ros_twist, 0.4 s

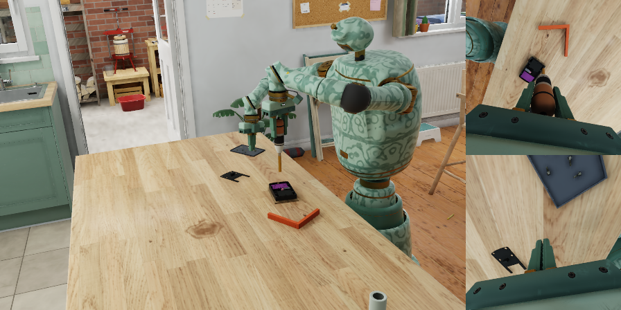R 458 -296 828, 9 16 -98, -97 -20 -12, 2. L 503 137 1042, 0 0 -100, 97 25 0, 35. Base. Camera 1096 1550 1566, -26 -89 -37, -95 31 -6

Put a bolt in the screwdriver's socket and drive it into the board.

right_twist: {linear: {x: 0.051, y: 0.230, z: 0.016}, angular: {x: 0.69, y: 0.02, z: -0.44}}
right_gripper: {position: 0.000}
left_twist: {linear: {x: 0.010, y: -0.036, z: -0.009}, angular: {x: -0.19, y: 0.06, z: 0.00}}
left_gripper: {position: 0.000}
cmd_vel: {linear: {x: 0.000, y: 0.000}, angular: {z: 0.000}}
